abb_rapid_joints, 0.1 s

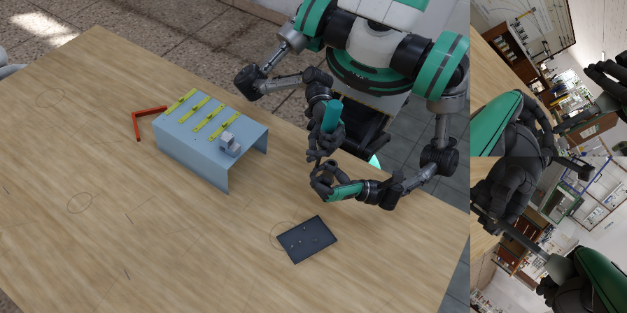R joints 73 16 -48 113 22 -62 -56, 604 71 321, 99 -1 -11, -1 99 -14, 0, tips 15 51 120, 23 45 124, 5 37 118, -10 39 72, -22 38 69. L joints 24 23 -9 108 106 -43 30, 544 60 206, -11 -97 22, -99 11 0, 0, tips 17 -40 106, 19 -52 108, 6 -44 67, -10 -41 60, -21 -40 54. Torso joints 158. Base. Camera 1146 260 1013, -50 -38 -78, -60 80 -1
T_ROB_R: MoveAbsJ [73.3,16.5,-48.5,113.3,21.7,-62.0,-55.9], vmax, fine, tool0;
T_ROB_R: g_MoveTo 0.0;
T_ROB_R: Set_thumb [15.2,50.6,120.0];
T_ROB_R: Set_index [23.2,45.2,123.8];
T_ROB_R: Set_middle [4.7,36.7,118.3];
T_ROB_R: Set_ring [-9.6,39.1,72.1];
T_ROB_R: Set_little [-22.1,37.6,69.4];
T_ROB_L: MoveAbsJ [24.5,22.8,-8.8,107.6,106.1,-43.0,30.5], vmax, fine, tool0;
T_ROB_L: g_MoveTo 0.0;
T_ROB_L: Set_thumb [17.4,-39.5,105.6];
T_ROB_L: Set_index [19.2,-52.0,107.6];
T_ROB_L: Set_middle [6.3,-44.0,67.0];
T_ROB_L: Set_ring [-9.7,-41.0,59.9];
T_ROB_L: Set_little [-21.0,-40.3,53.7];
Set_torso [157.5];
Set_base [0.0,0.0,0.0];

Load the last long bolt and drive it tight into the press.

T_ROB_R: MoveAbsJ [73.1,16.9,-48.2,113.2,23.6,-60.7,-56.7], vmax, fine, tool0;
T_ROB_R: Set_thumb [29.4,75.4,104.1];
T_ROB_R: Set_index [13.9,19.9,108.2];
T_ROB_R: Set_middle [3.9,31.6,114.3];
T_ROB_R: Set_ring [-9.6,40.2,65.6];
T_ROB_R: Set_little [-20.5,39.2,59.7];
T_ROB_L: MoveAbsJ [24.4,22.9,-8.8,107.9,106.0,-42.8,30.6], vmax, fine, tool0;
T_ROB_L: Set_thumb [17.8,-41.3,104.7];
T_ROB_L: Set_index [19.7,-50.9,106.8];
T_ROB_L: Set_middle [6.3,-44.0,66.9];
T_ROB_L: Set_ring [-9.8,-41.2,59.8];
T_ROB_L: Set_little [-20.7,-40.3,53.6];
Set_base [0.0,-0.1,0.0];
